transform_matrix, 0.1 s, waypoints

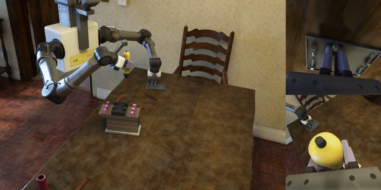R 577 -97 405, 16 87 -47, 98 -18 0, 35. L 382 408 15, 0 -1 -100, 79 62 0, 10. Base. Camera 1512 -1136 1046, -54 67 -51, 77 64 4
right matrix: 0.081 0.985 0.155 0.577 0.465 -0.175 0.868 -0.097 0.882 0.002 -0.472 0.405; gripper: 0.035
left matrix: -0.616 0.787 0.004 0.382 0.787 0.616 -0.010 0.408 -0.011 -0.003 -1.000 0.015; gripper: 0.010
base: 0.000 0.000 0.000

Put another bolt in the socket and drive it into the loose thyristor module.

right matrix: 0.084 0.983 0.163 0.578 0.465 -0.183 0.866 -0.097 0.881 0.002 -0.472 0.405; gripper: 0.020
left matrix: -0.616 0.788 0.009 0.383 0.788 0.616 -0.014 0.407 -0.017 -0.002 -1.000 0.015; gripper: 0.000
